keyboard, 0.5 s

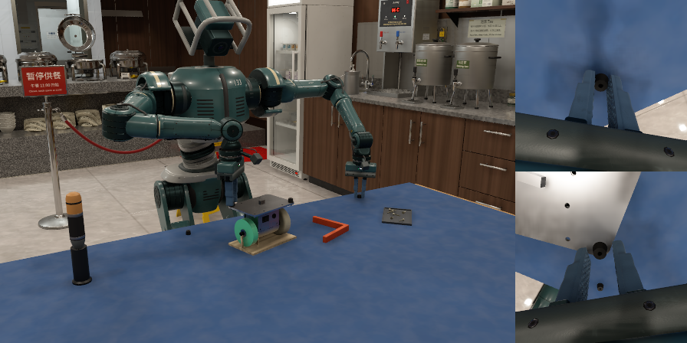R -78 450 1375, 0 100 0, -27 0 -96, 26. L 384 570 1799, -1 100 0, -96 -1 27, 15. Base. Camera 590, 0 26 97, 100 1 0

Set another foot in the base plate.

R> a33 r44 s30 z5 L> a46 r50 s41 x2
